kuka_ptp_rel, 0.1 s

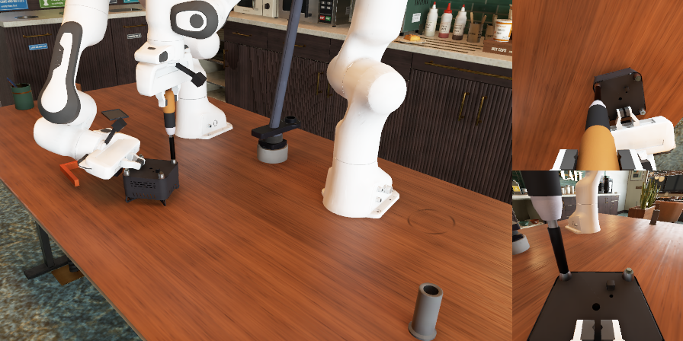R joints 2 38 15 119 58 78 26, 451 -55 854, -59 77 -25, 79 61 0, 5. L joints 26 -7 25 137 5 47 -20, 363 -21 1022, 1 -3 -100, 92 39 -1, 34. Camera 975 980 1368, -61 -66 -43, -74 67 1

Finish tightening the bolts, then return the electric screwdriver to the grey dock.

R: GRIP(7.7)
L: GRIP(27.7)
